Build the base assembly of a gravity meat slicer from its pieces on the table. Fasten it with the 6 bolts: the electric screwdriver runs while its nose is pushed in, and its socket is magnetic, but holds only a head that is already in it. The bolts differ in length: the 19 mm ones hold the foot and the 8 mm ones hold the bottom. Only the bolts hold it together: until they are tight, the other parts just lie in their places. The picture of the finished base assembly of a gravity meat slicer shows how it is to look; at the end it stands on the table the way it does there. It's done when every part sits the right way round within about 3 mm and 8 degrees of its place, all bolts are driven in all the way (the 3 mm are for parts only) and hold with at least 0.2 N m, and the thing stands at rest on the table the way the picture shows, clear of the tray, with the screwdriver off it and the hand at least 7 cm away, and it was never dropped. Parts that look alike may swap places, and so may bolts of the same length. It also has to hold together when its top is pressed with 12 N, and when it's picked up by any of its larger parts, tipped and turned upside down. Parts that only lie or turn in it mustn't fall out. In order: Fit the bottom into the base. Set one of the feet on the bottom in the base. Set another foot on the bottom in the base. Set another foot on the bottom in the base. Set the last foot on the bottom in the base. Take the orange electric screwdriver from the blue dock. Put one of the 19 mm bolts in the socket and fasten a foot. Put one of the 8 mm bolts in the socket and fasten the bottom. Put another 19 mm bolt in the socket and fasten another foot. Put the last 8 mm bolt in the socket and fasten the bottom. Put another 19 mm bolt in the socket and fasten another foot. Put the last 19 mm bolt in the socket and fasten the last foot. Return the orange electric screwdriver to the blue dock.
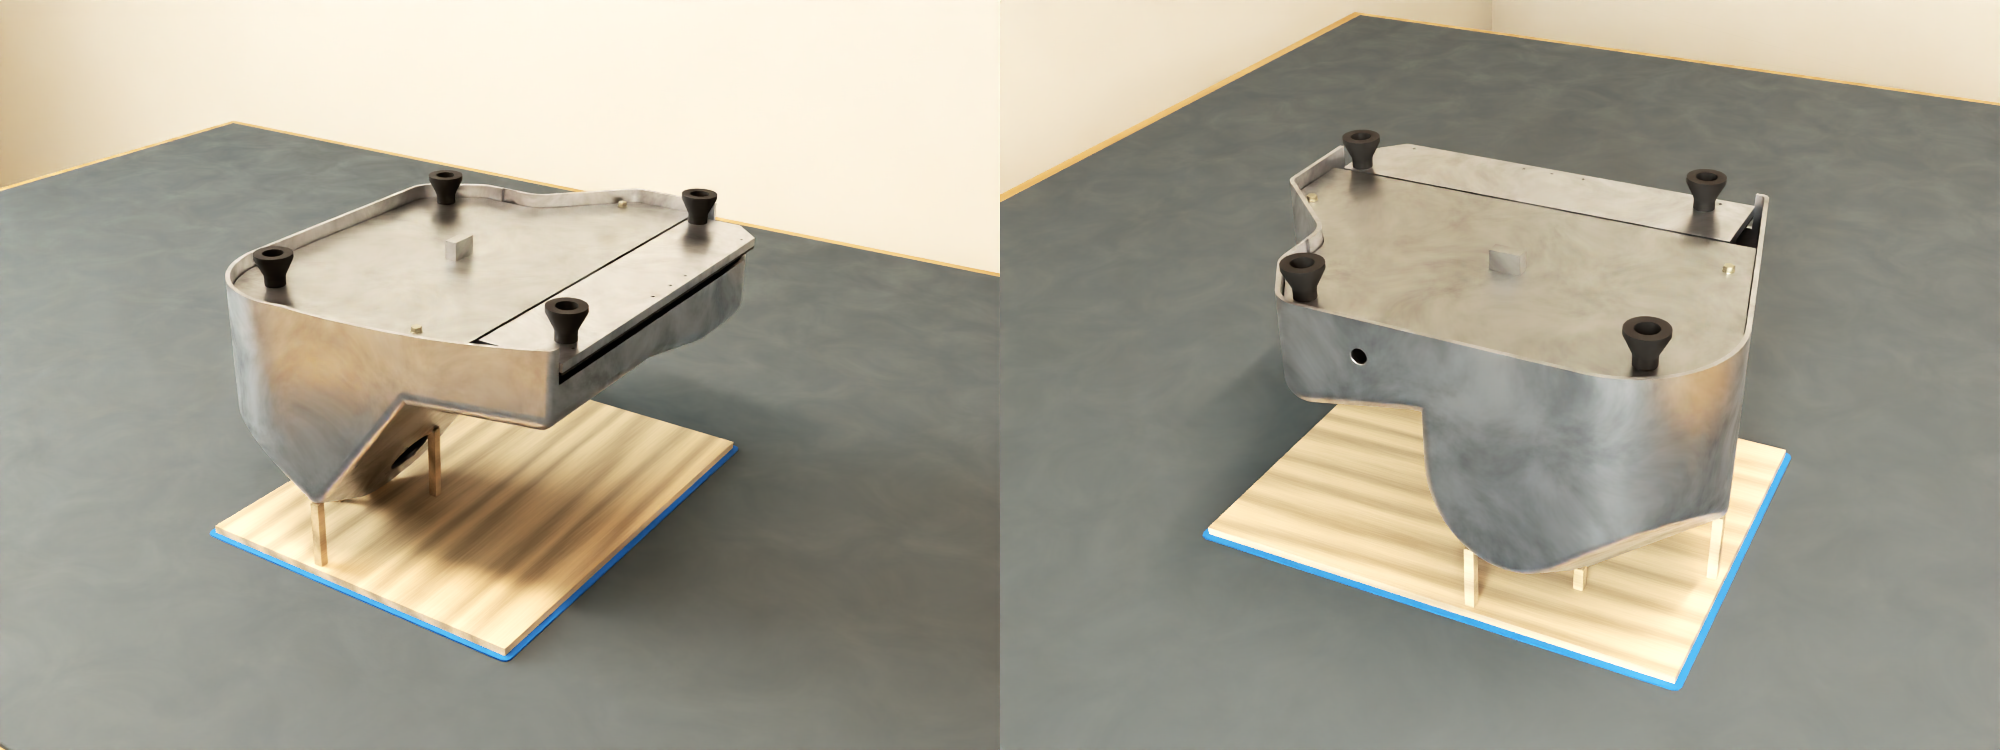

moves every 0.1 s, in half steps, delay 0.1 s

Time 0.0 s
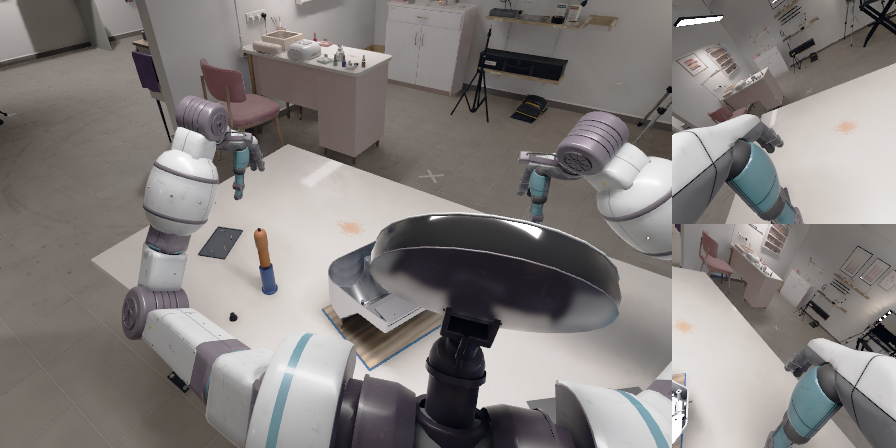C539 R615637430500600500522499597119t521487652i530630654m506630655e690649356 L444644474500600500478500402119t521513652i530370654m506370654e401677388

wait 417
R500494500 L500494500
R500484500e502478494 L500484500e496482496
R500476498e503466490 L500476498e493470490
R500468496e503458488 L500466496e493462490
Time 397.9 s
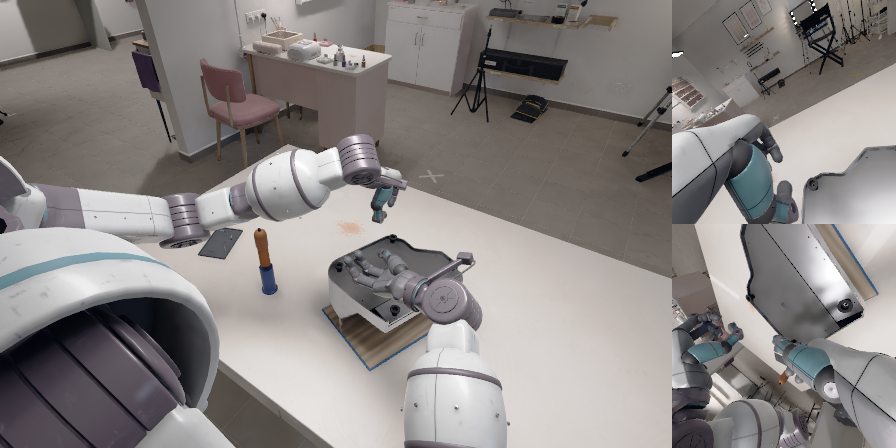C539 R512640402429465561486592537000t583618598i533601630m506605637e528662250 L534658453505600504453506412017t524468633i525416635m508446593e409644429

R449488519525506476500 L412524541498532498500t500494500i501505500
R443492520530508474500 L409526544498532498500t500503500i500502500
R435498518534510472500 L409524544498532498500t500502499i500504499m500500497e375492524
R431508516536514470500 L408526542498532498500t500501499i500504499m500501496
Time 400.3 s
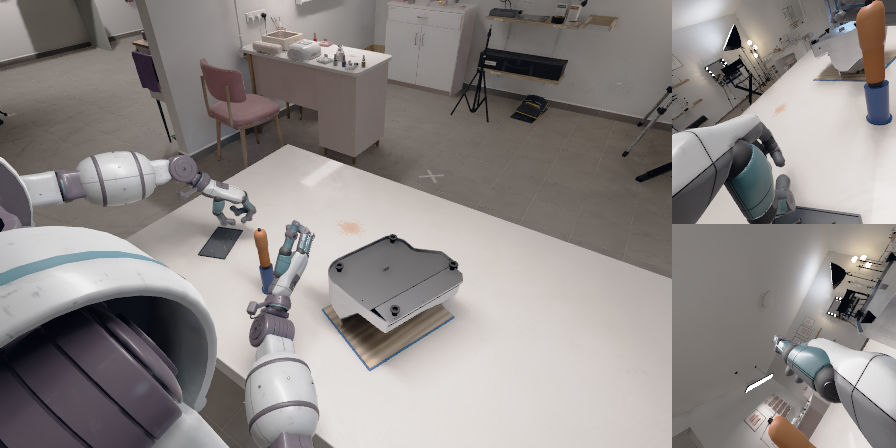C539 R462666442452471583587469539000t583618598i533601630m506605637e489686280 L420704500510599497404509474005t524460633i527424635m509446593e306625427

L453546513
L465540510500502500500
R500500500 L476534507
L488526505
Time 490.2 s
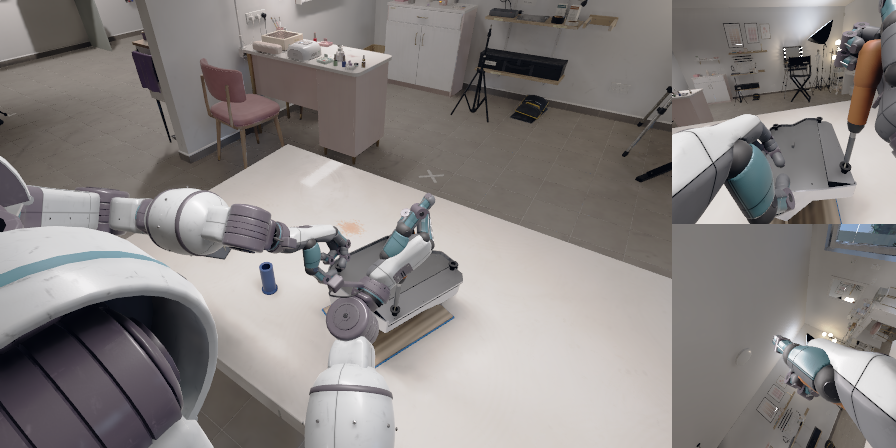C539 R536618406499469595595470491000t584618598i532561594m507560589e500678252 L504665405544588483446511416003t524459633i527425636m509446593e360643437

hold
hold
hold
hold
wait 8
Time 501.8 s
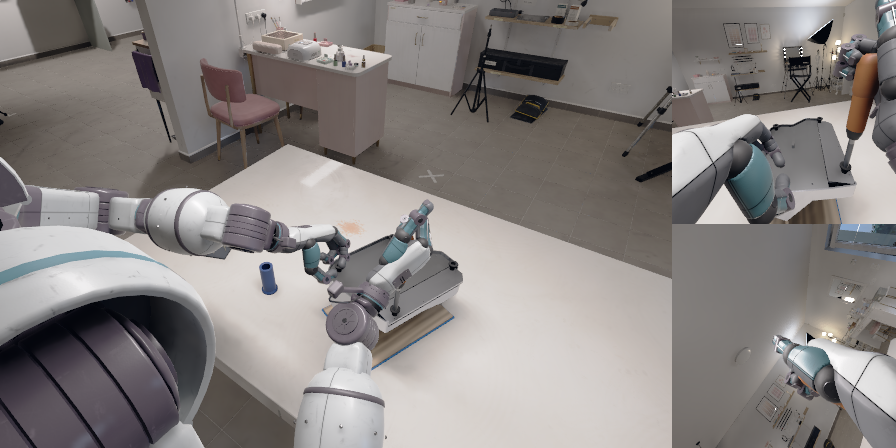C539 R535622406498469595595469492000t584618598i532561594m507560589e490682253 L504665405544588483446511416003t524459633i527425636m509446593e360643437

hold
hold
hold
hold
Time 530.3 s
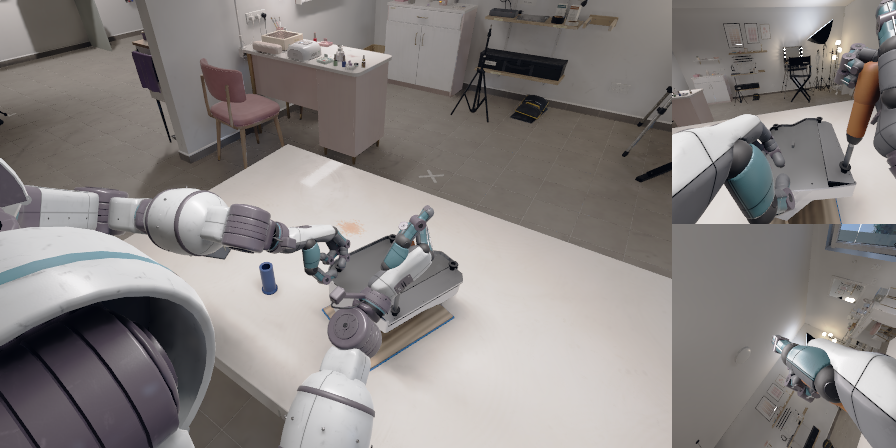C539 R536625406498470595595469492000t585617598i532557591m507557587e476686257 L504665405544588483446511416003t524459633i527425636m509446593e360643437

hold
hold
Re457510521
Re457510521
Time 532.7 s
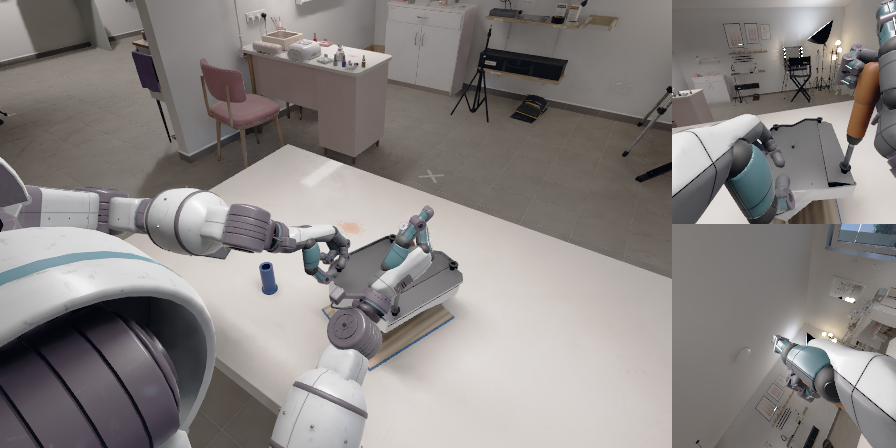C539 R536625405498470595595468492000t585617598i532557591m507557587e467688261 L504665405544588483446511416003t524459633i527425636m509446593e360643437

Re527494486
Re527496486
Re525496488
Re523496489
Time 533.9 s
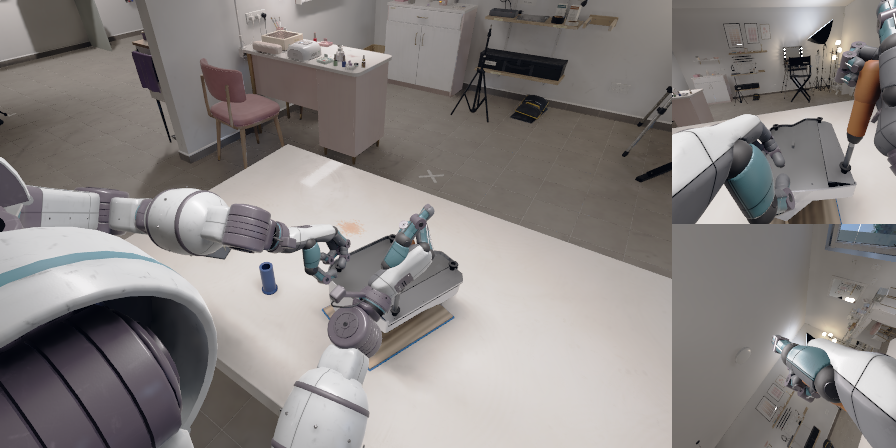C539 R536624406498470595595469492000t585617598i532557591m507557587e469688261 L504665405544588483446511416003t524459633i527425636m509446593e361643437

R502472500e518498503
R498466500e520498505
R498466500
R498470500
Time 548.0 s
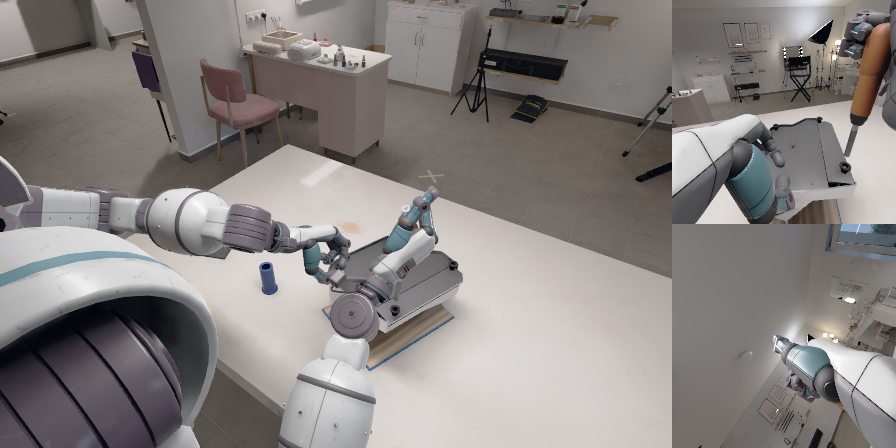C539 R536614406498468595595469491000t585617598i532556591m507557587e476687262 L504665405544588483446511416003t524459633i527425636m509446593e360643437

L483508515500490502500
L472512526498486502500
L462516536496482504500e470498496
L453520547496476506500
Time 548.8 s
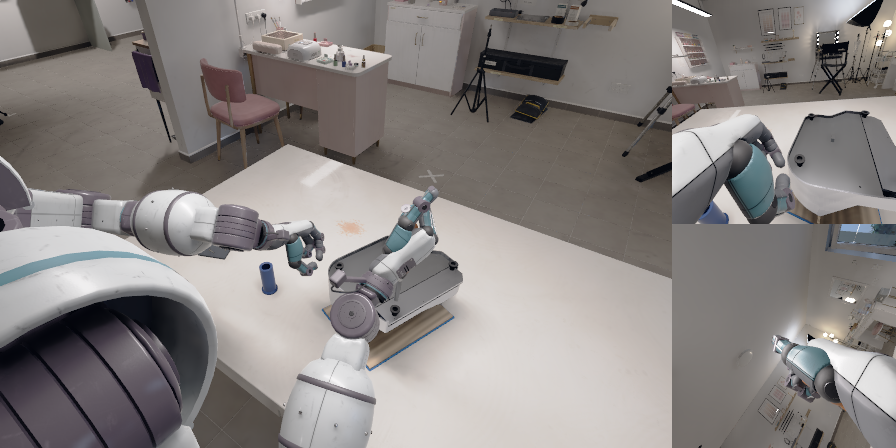C539 R536614406498468595595469491000t585617598i532556591m507557587e476687262 L489672420543590491470505405003t524459633i527425636m509446593e349643435

L434532568497464510500
L434532570497462510500e470496494
L434532570497462510500
L432532570497462510500
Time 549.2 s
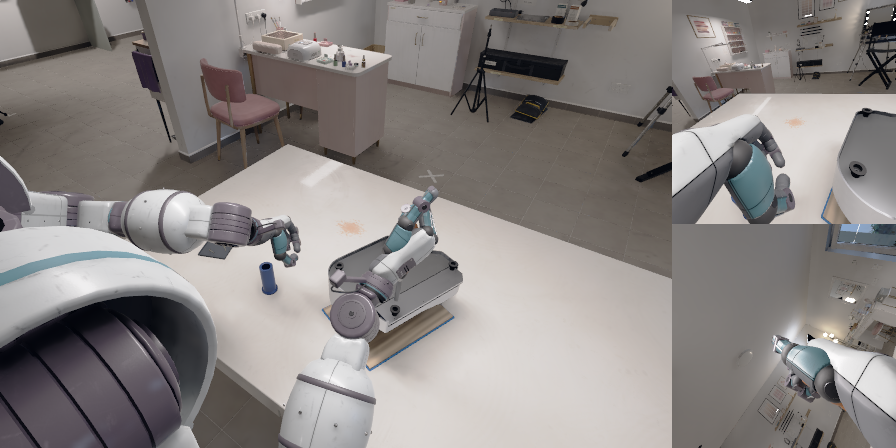C539 R536614406498468595595469491000t585617598i532556591m507557587e476687261 L474679436538592499497500400003t524459633i527425636m509446593e340642433

L432534568495460510500e480496495
L432530570495460510500
L432530572497460510500
L434534570497460512500e492500498
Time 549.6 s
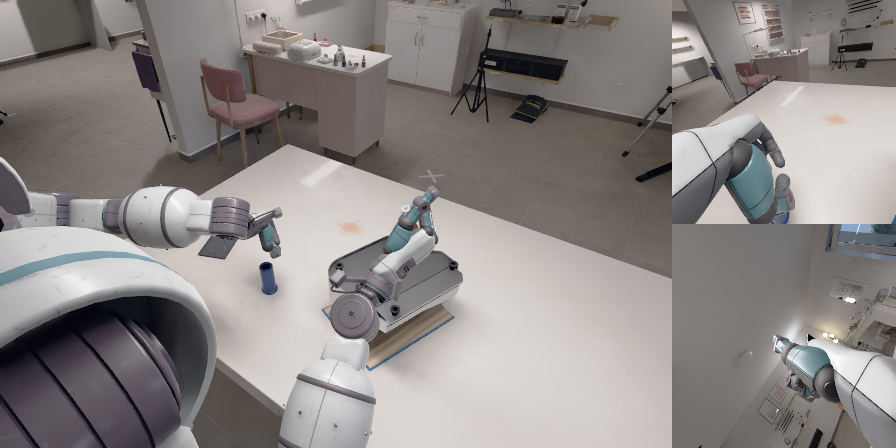C539 R536613405498468595595469491000t585617598i532556591m507557587e476687262 L460686451532595505525496403003t524459633i527425636m509446593e334641432

L436532570495460512500
L436532572495460510500
L434532570497462510500e498500498
L432532570497462510500
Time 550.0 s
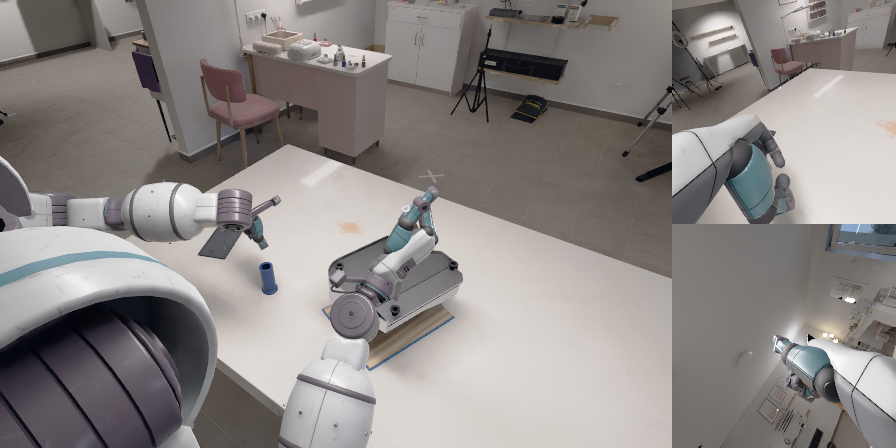C539 R536614406498468595595469491000t585617598i532556591m507557587e476687261 L447692464524597508549495413003t524459633i527425636m509446593e332641431

L434530572497462510500
L434534570497464510500e504500504
L434532570497464510500
L434530570497464510500
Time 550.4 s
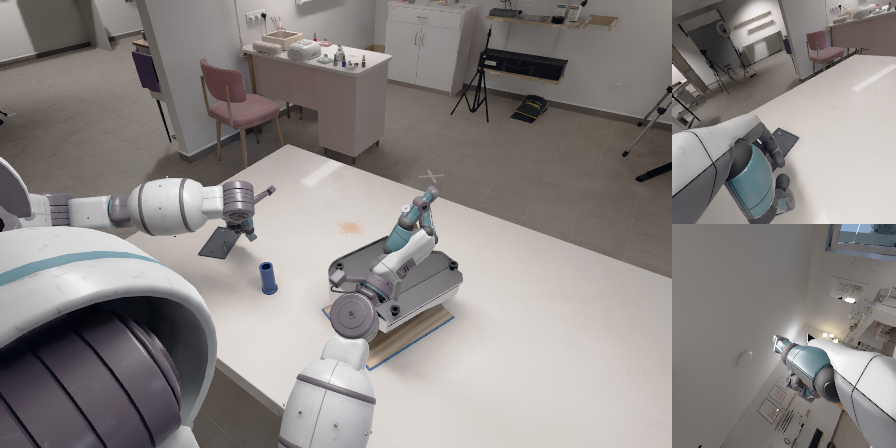C539 R536614405498468595595469491000t585617598i532556591m507557587e476687261 L430701481514599511574497433003t524459633i527425636m509446593e332641431

L440534566497466508500
L445538557497470508500e518502503
L453538549497474508500
L462534540498480506500
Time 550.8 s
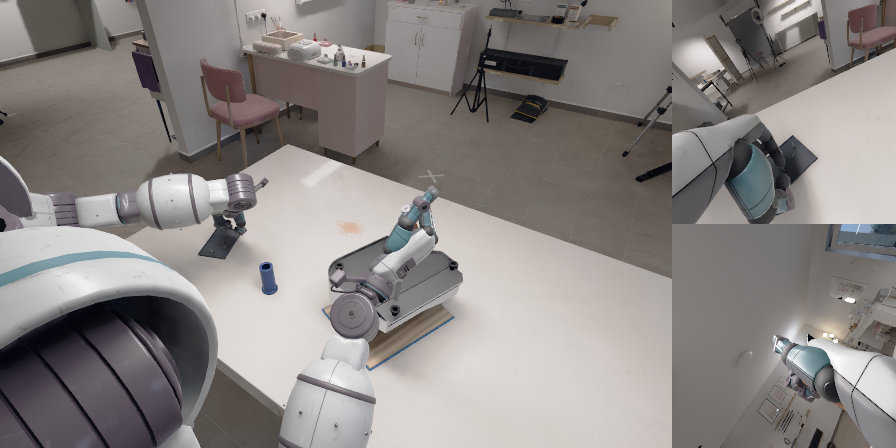C539 R536614406499468595595469491000t585617598i532556591m507557587e476687261 L416708495505599509589500454003t524459633i527425636m509446593e335642431

L474538528498486504500
L485530517500490502500
L491522509
L494518502
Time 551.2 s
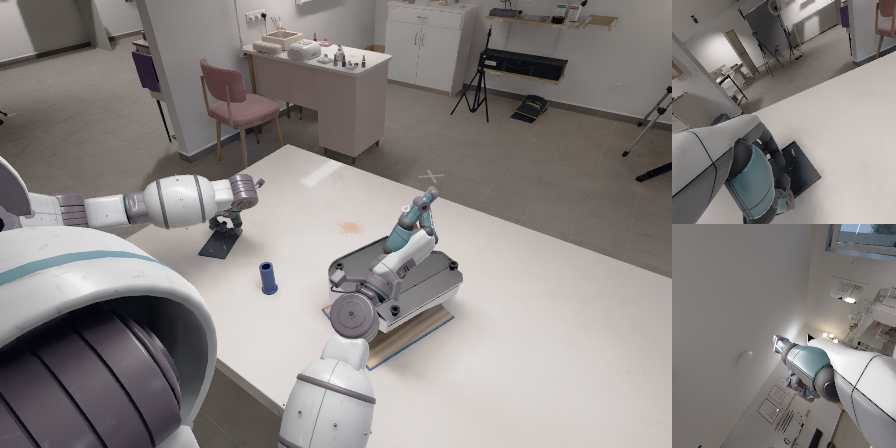C539 R536614406499468595595469491000t585617598i532556591m507557587e476687262 L410715502501600508594502465003t524459633i527425636m509446593e338644431

L498512500
hold
hold
hold
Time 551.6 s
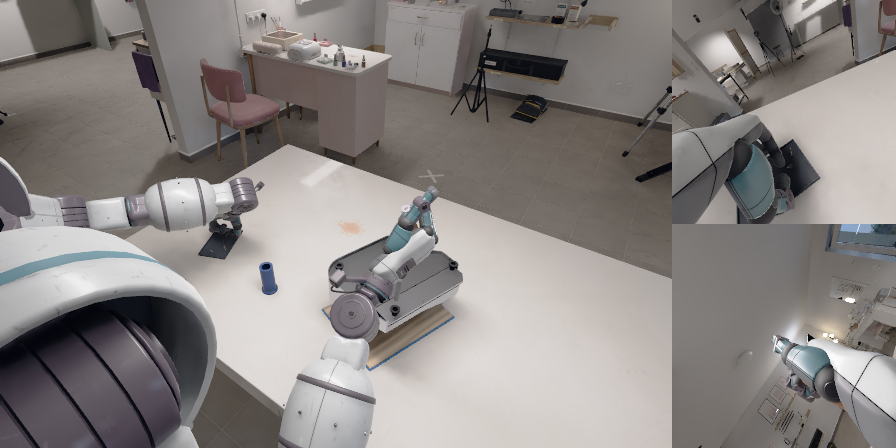C539 R536614406498468595595469491000t585617598i532556591m507557587e476687262 L409718503501600508594502465003t524459633i527425636m509446593e339645430

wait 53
L496504504
L490508507500502500500
L485512511500504500500
L483514511500504500500
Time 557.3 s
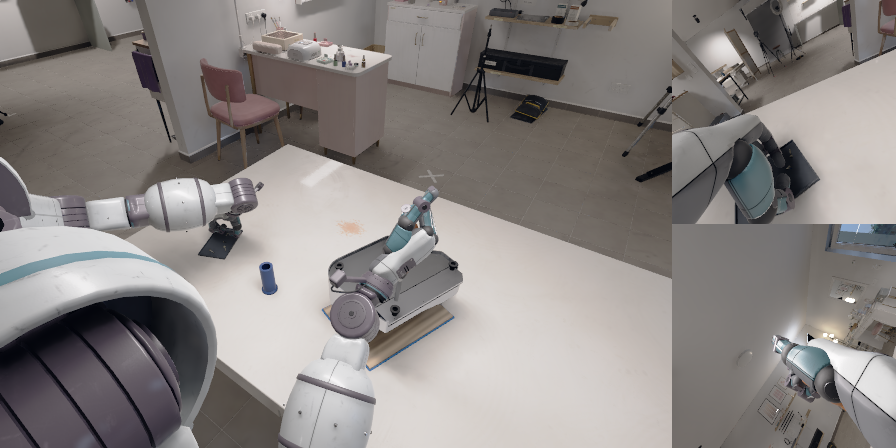C539 R537614406498468595595469491000t585617598i532556591m507557587e476687262 L408719503501600508593502464003t524459633i527425636m509446593e338645430

L487514509500504500500
L494514504e496496502
L498512500
L500508500
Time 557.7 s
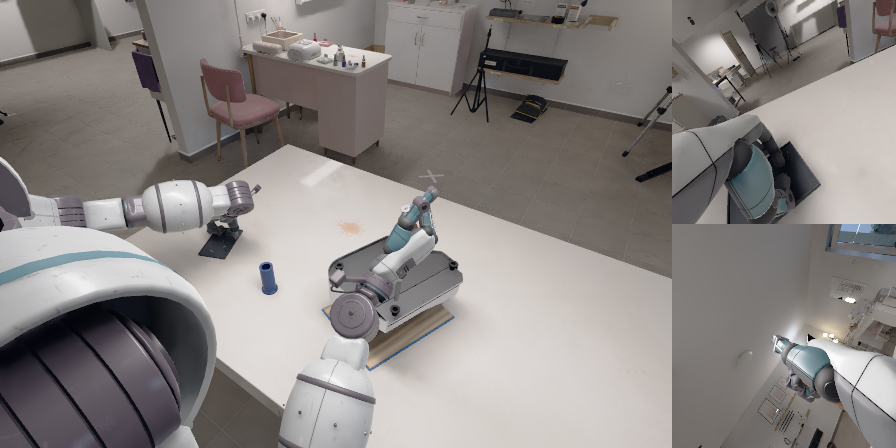C539 R536614406498468595595469491000t585617598i532556591m507557587e476687262 L406722505501600508592502462003t524459633i527425636m509446593e337644430

hold
hold
hold
Lt500499500
Lt500499501
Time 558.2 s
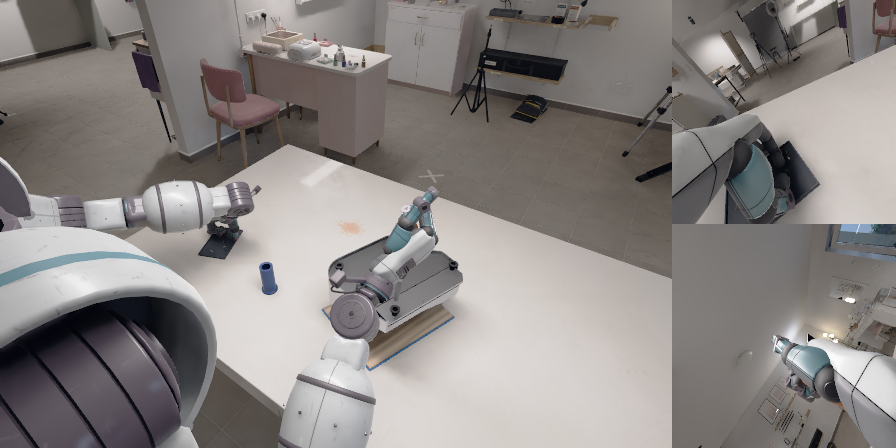C539 R536614405498468595595469491000t585617598i532556591m507557587e476687262 L406723505501600508593502462002t524458633i527425635m509446593e337644430

Li500501500
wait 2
Lt500499500i500502500
Lt500496500i501505500
hold
Li501504500
Lt500497501i500504501
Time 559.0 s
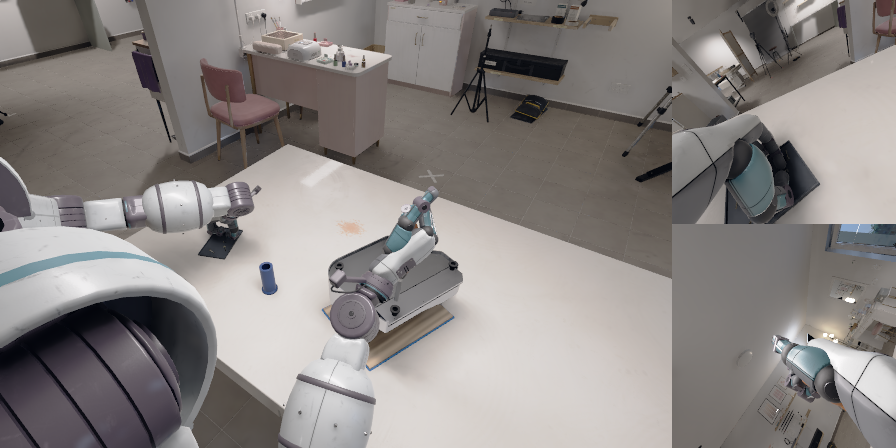C539 R536614405498468595595469491000t585617598i532556591m507557587e476687262 L406723505501600508592502462000t524454633i528430635m509446593e337644430

Li500504501
Lt500497500
Lt500500499i500501500
Lt500498499i500503499m500500499
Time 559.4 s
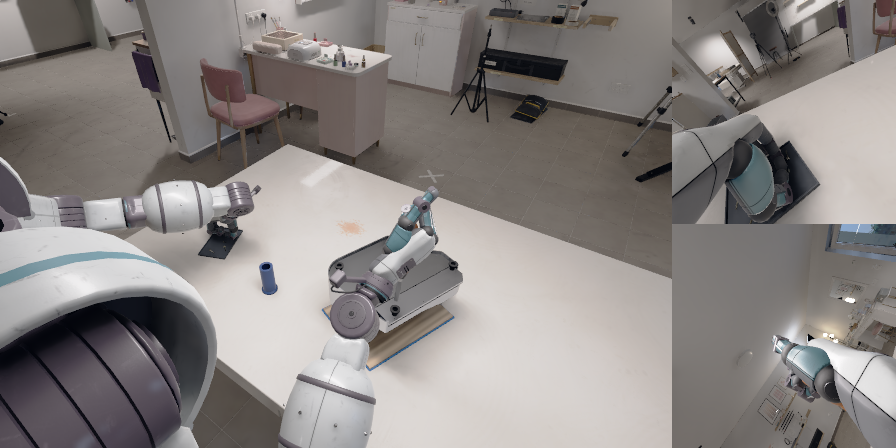C539 R536614405498468595595469491000t585617598i532556591m507557587e476687262 L406723505501600508593502462000t524452633i528434636m509446593e337644430

Lt501496498i501505498m500501496
Li501504498
Lm500500496
Lt500497499i500502499m500500496
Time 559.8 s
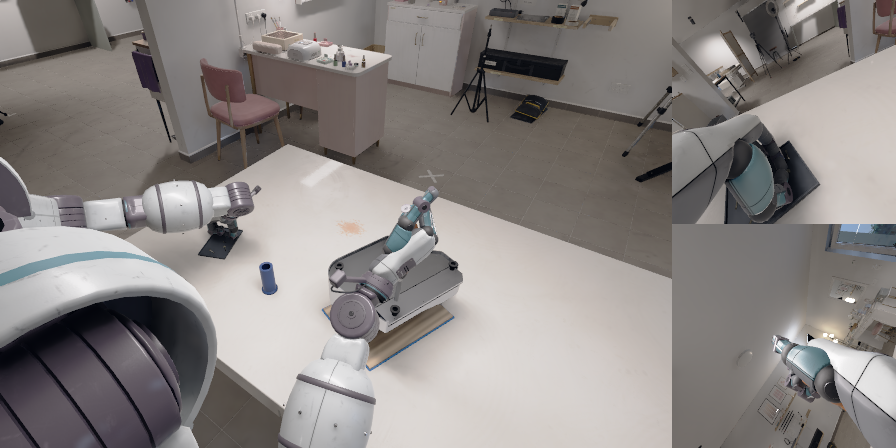C539 R536614405498468595595469491000t585617598i532556591m507557587e476687262 L406723505501600508593502462000t525451633i528436635m509447589e337644430

Lm500500496
Lm500500496
L500502498m500499497
L500498498
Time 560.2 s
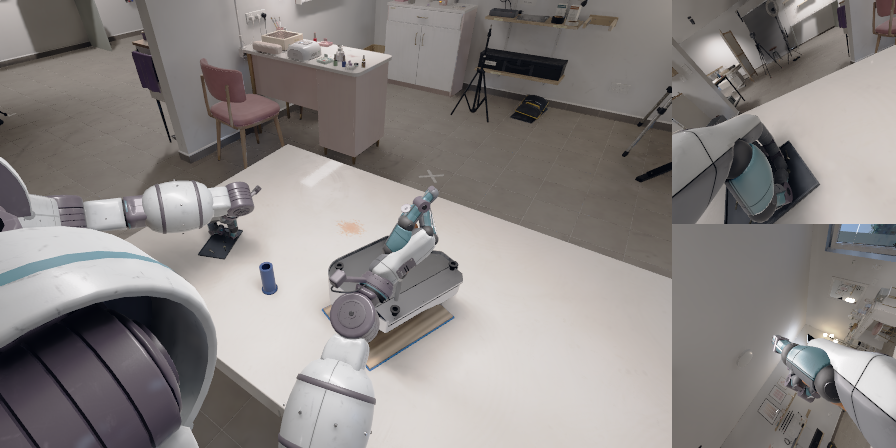C539 R536614405498468595595469491000t585617598i532556591m507557587e476687262 L406723505501600508592502462000t524451633i528435635m509446584e337644430

L500496500
L498494500
hold
hold
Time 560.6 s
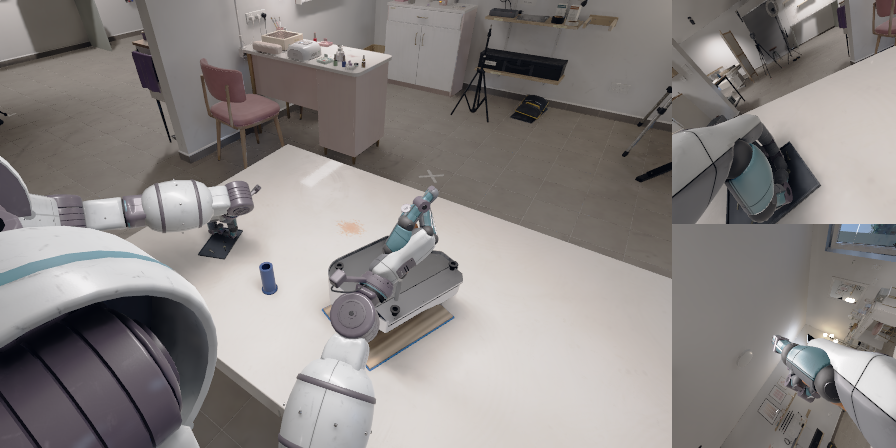C539 R536613406498468595595469491000t585617598i532556591m507557587e476687262 L406722505501600508592502462000t524451633i528435635m509446583e337644430

hold
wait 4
L500498500
L500494500
L500486500m500499499
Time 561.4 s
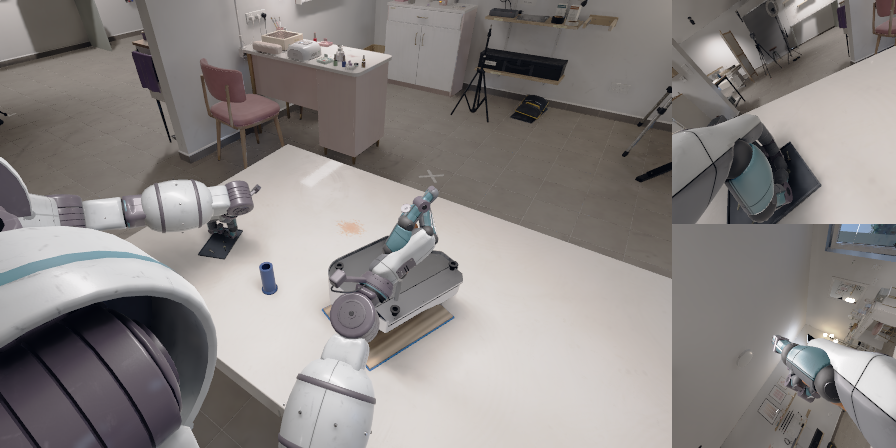C539 R536614406498468595595469491000t585617598i532556591m507557587e476687262 L406722505501600508592502462000t524451633i528435635m509446583e337644430

L500482500i500501499
L500482500
L500488500t500498499
L500492500i500501500m500501501
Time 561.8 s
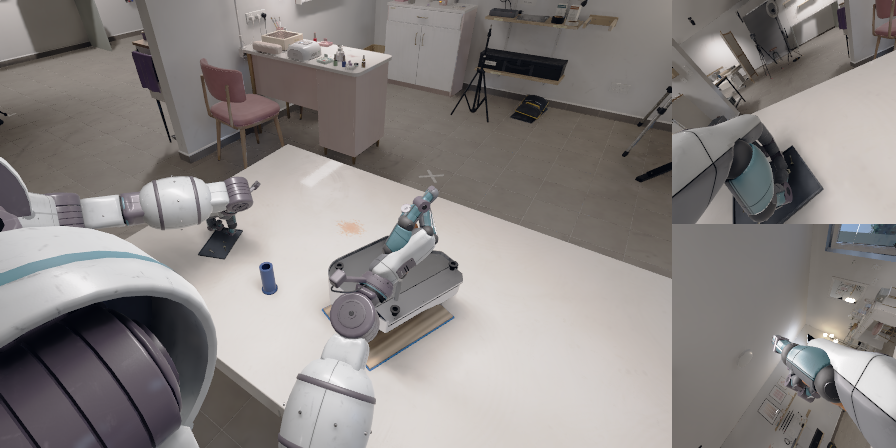C539 R536614406498468595595469491000t585617598i532556591m507557587e476687262 L406718505501600508592502462000t524451633i528435635m509445582e336643431

L500496500
hold
Lm500500501
hold
Lm500500501
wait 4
Lm500500501
hold
hold
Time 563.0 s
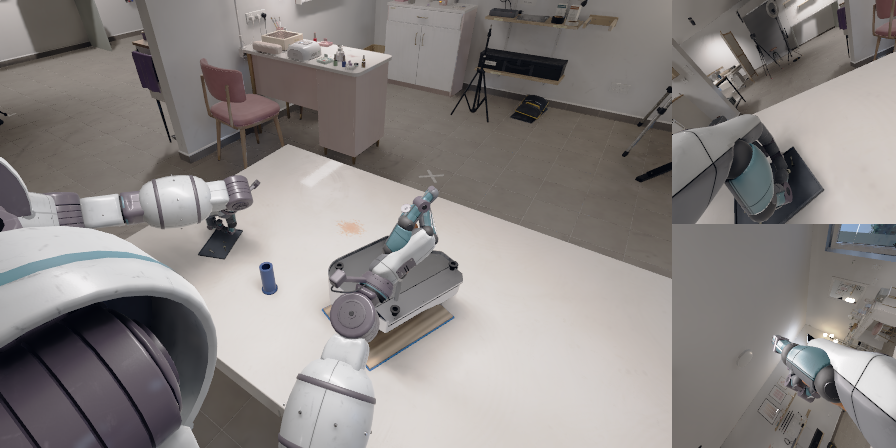C539 R536614406498468595595469491000t585617598i532556591m507557587e476687262 L406717505501600508592502462000t524451633i528435635m509446585e336642431

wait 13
Lt501498499
hold
hold
hold
hold
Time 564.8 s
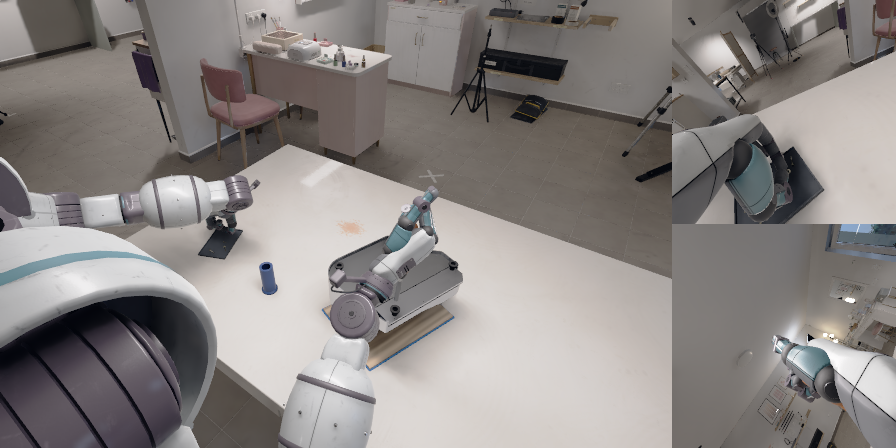C539 R536614406498468595595469491000t585617598i532556591m507557587e476687262 L406717505501600508592502462000t524451633i528435635m509446585e336642431

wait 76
R498496504498500502500 L500498500
R499492512498500506500 L500494500
R499488524499500510500 L502492498500502500500
R496484536499500514500 L504490496500504498500
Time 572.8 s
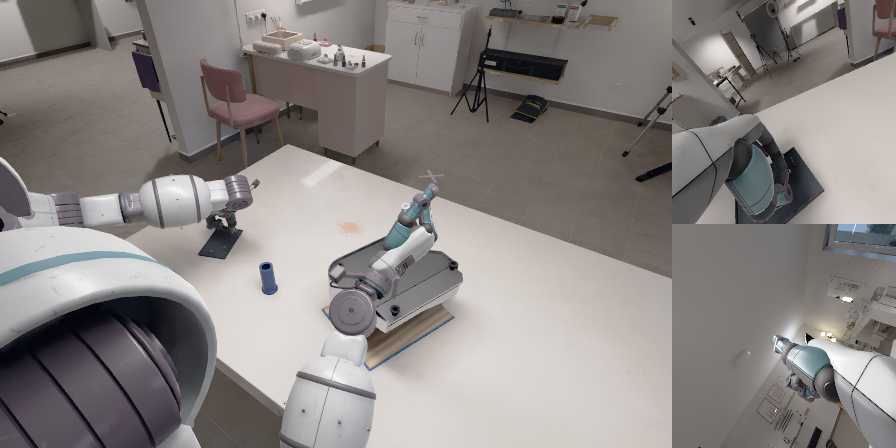C539 R536612407499468595596472491000t585617598i532556591m507557587e478687262 L406716505501600508592502462000t524451633i528435635m509446585e336642431

R495476550499500522500 L506486494500504496500
R494468562500500528500 L507482492500506494500
R495464574500498532500 L509482489498508494500
R495464586502496538500 L511480487498508492500
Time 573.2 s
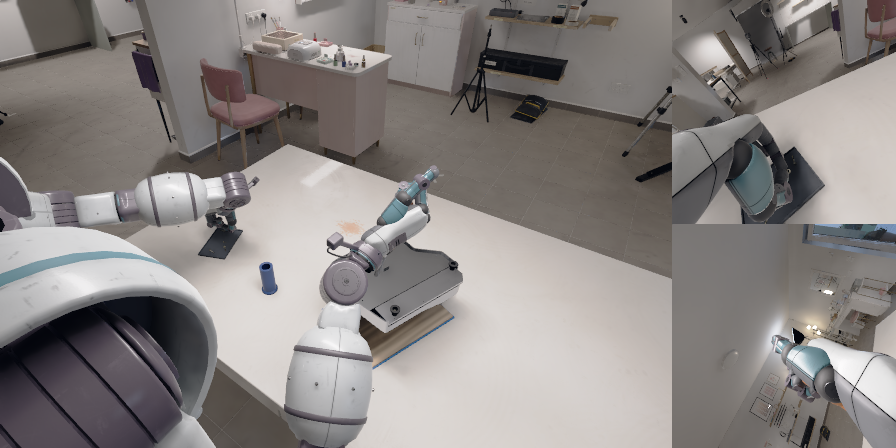C539 R536607419505466594599490491000t585617598i532556591m507557587e486686273 L408713504504600508591499458000t524451633i528435635m509446585e333641431

R494464593506494540500e547482611 L515474487497510490500
R494468595509492542500e567470604 L515472485497512488500
R496470592511488541500e568464596 L519468481497514488500
R496476592515484541500e568458590 L522470475497516488500
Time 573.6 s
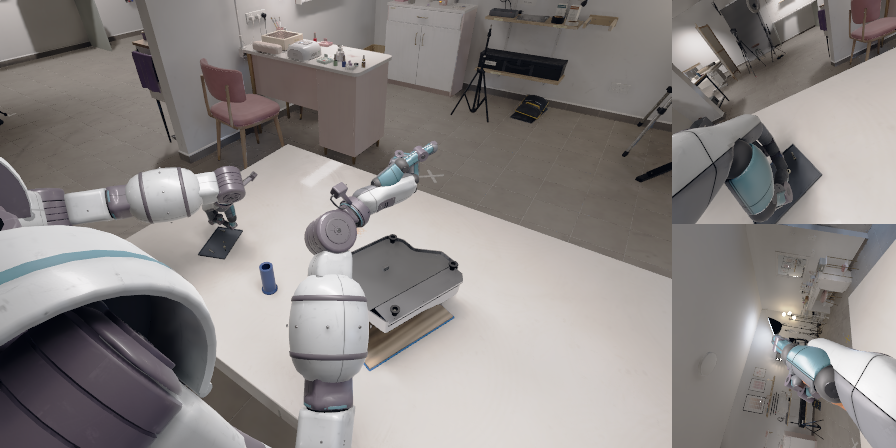C539 R535600439510461592598520498000t585617598i532556591m507557587e495683296 L411708500512599506587492451000t524451633i528435635m509446585e329639430

R495478588516484539500e553462581 L522468475499516486500e470480500
R495482582516484535500e540462572 L523468477499516486500
R492486571514486529500e540464558 L523466477499516486500
R494488559511488523500e539466544 L524466474501518488500
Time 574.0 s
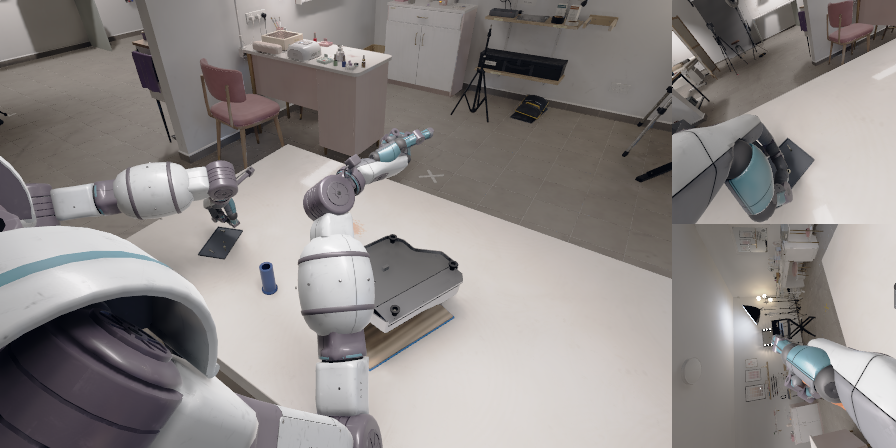C539 R534595457511451587589544514000t585617598i532556591m507557587e505675314 L417701495521598503579485441000t524451633i528435635m509446585e323636430

R497492542507492518500e534472530 L526466470501518488500
R498492526505494514500e527478520 L526462472503518488500
R499496514502496508500e519486509 L526464472503518490500
R500498506500498504500 L526464470503518490500
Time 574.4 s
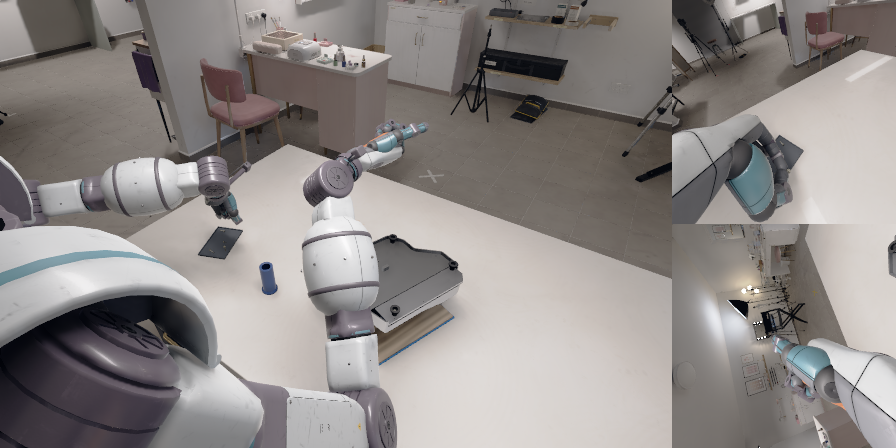C539 R533594465512447584582553522000t585617598i532556591m507557587e511669321 L423693489530595502569480430000t524451633i528435635m509446585e318633430

L528460472505518490500
L530464470505518490500
L530462470505518490500
L530460472505518490500
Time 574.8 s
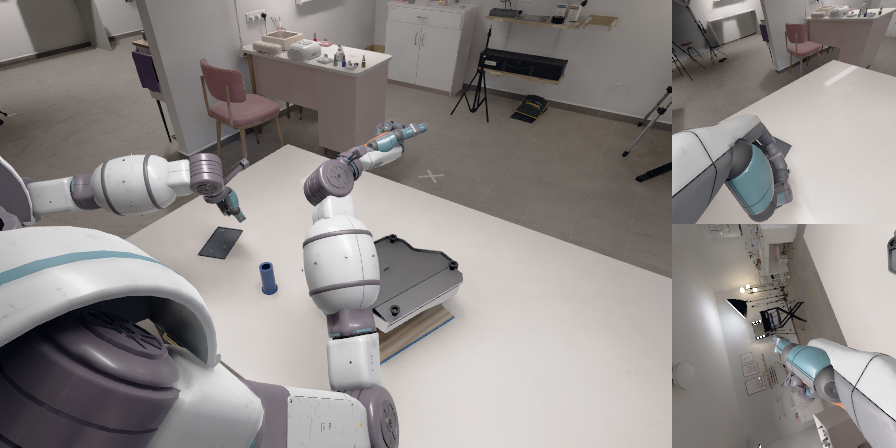C539 R533594466512447584581554522000t585617598i532556591m507557587e512669322 L429686483536593501559479422000t524451633i528435635m509446585e315630429

R500498500498500502500 L530462472507518492500
L530464472508518494500
L528464472508518494500
L528464472508518494500e494488506
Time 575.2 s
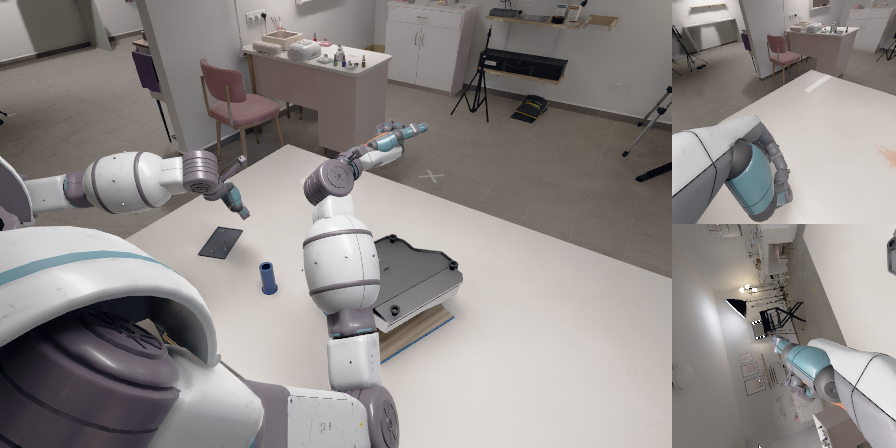C539 R533594466512447584581554522000t585617598i532556591m507557587e512669322 L436677477542591501545480413000t524451633i528435635m509446585e313629429

L530466472508518496500
L530466472510518495500
L528464474510518497500
L526466474510518499500
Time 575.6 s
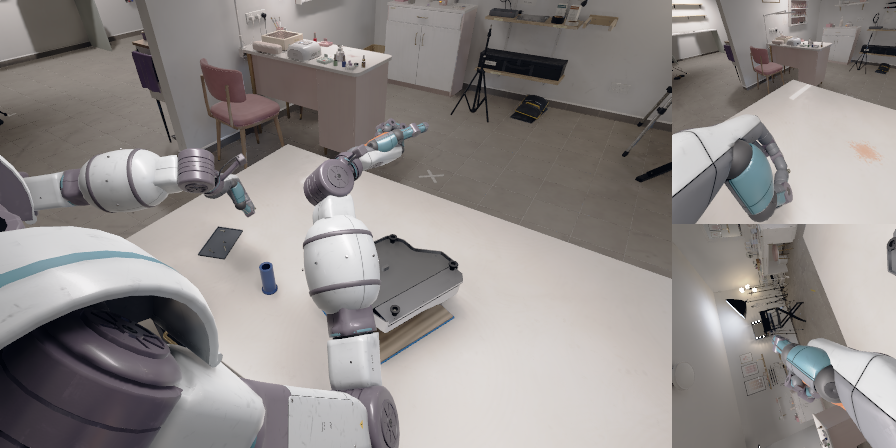C539 R533594466512447584581554522000t585617598i532556591m507557587e512669322 L443669471545589502532486406000t525451633i528435635m509446585e313627430

L525470476510516499500
L523474479510514499500
L519476481508512500500
L515480483506510500500
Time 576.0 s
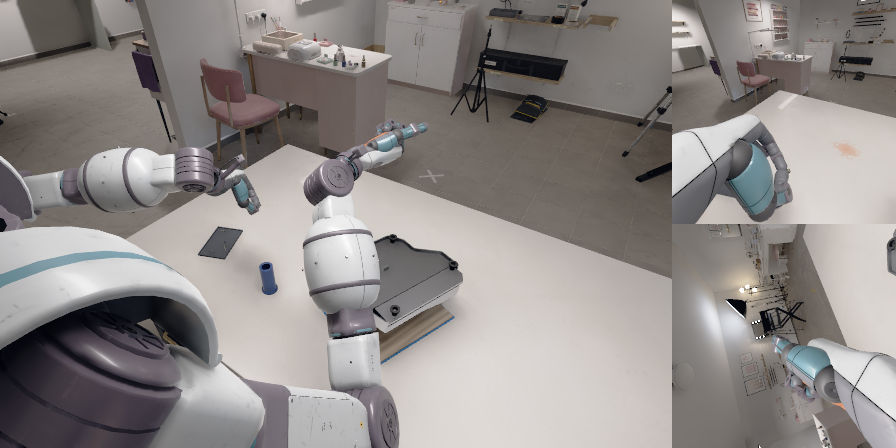C539 R533594466512447584581554522000t585617598i532556591m507557587e512669322 L448663467545589503523492403000t525451633i528435635m509446585e315627431

L513484487506508500500e504492506
L511486489506508500500
L509488491504506500500
L505496492502504500500
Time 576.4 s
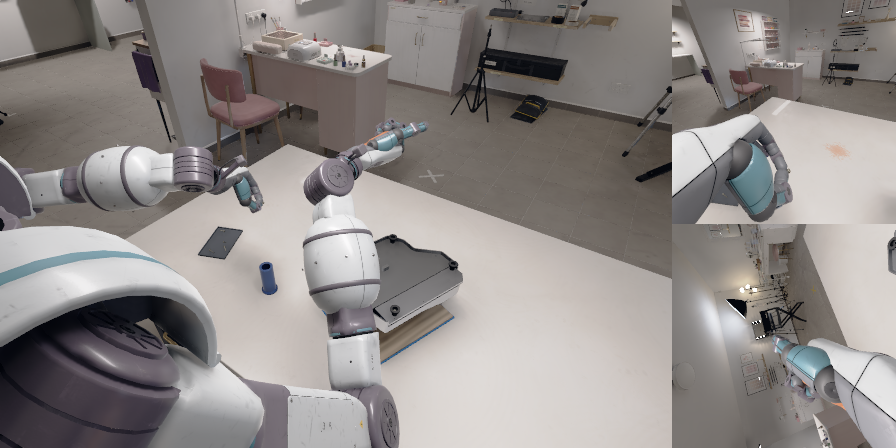C539 R533594466512447584581554522000t585617598i532556591m507557587e512669322 L451659463545589505515498401000t525451633i528435635m509446585e316626433

hold
L500498500
hold
hold
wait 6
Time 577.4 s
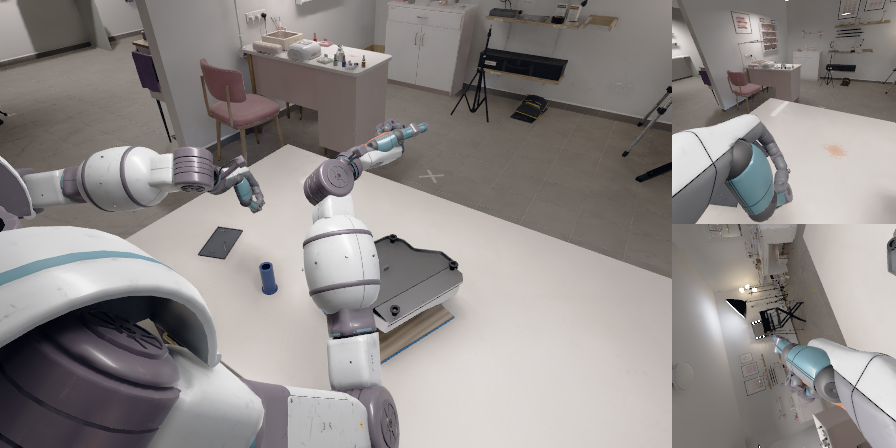C539 R533594466512447584581554522000t585617598i532556591m507557587e512669322 L451659463545589505514498401000t525451633i528435635m509446585e316626433

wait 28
Lt500498498
hold
hold
Lt500498499
hold
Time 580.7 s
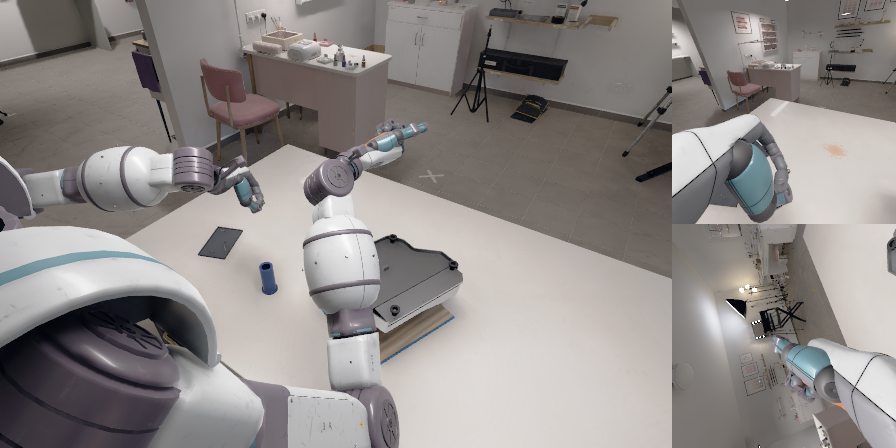C539 R533594466512447584581554522000t585617598i532556591m507557587e512669322 L451659463545589505514498401000t524451633i528435635m509446585e316626433

hold
hold
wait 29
R494502500500500502500
R486508501500498502500
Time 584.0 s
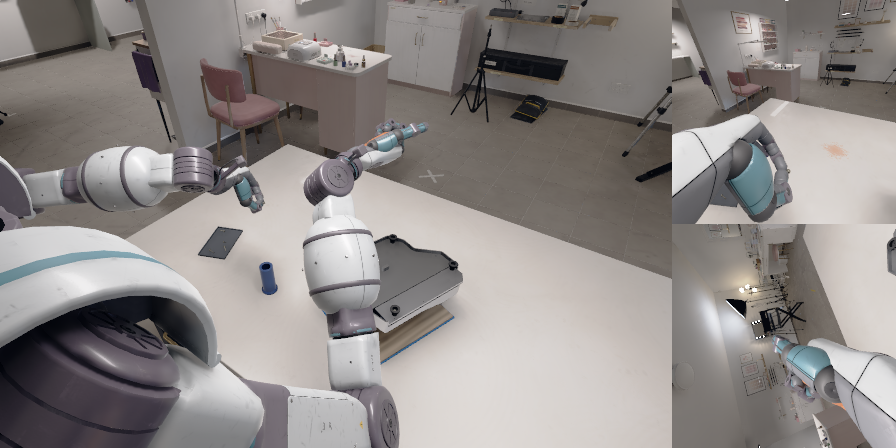C539 R533594466512447584581554522000t585617598i532556591m507557587e512669322 L451659463545589505514498401000t524451633i528435635m509446585e316626433

R472518506502496502500e502502494
R460526508504494502500e511498491
R449534511506494502500e496506492
R443538512506494502500e490508495
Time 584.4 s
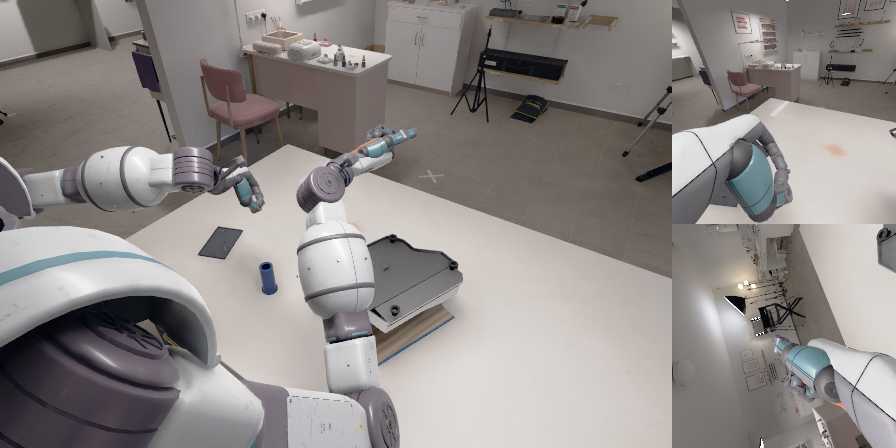C539 R526599467510444583580554526000t585617598i532556591m507557587e512669321 L451659463545589505514498401000t524451633i528435635m509446585e316627433

R437538512506492502500e496504494
R437536512506492504500e490506497
R439538514506492504500e498502500
R441538514506492502500e500500502
